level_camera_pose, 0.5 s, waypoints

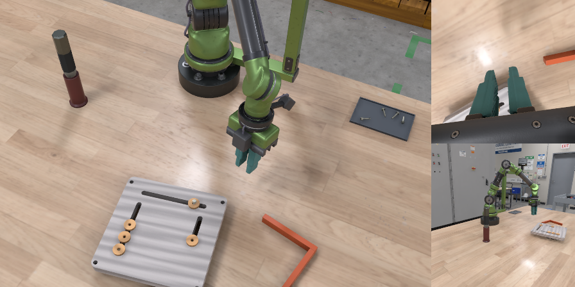R 71 853 649, -7 100 -7, 75 1 -66, 18. Camera 957, 0 77 64, 100 -1 0
R518713412493600493575501434018

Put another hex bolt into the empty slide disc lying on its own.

R550713429515596523582501443023
